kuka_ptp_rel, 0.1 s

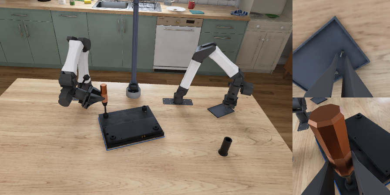R joints -6 -8 134 63 22 80, 273 -149 172, 4 93 -38, 100 -5 0, 31. L joints -71 13 112 55 90 -92, 121 612 26, 0 0 -100, 36 93 0, 13. Camera 1206 48 850, -81 3 -58, 0 100 5

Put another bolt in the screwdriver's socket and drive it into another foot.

R: PTP_REL {A1 0.00, A2 0.00, A3 0.17, A4 -0.22, A5 0.00, A6 -0.04}
R: GRIP(21.4)
L: PTP_REL {A1 0.00, A2 0.20, A3 0.32, A4 -0.49, A5 0.00, A6 0.04}
